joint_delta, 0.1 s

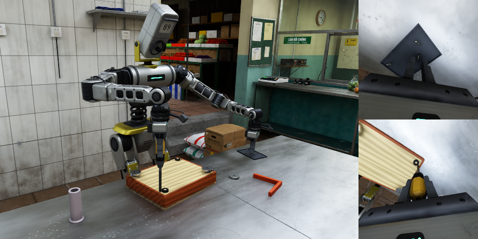R joints 88 50 -87 75 -92 91 -20, 528 -330 216, 0 1 -100, 71 -70 0, 31. L joints 39 45 -39 71 -125 87 30, 484 386 32, 0 0 -100, 33 -94 0, 18. Torso joints 435. Base. Camera 1261 -964 587, -69 68 -25, 70 71 2

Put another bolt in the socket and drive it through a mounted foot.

R522497507495509530499469 L500500500499500500500500
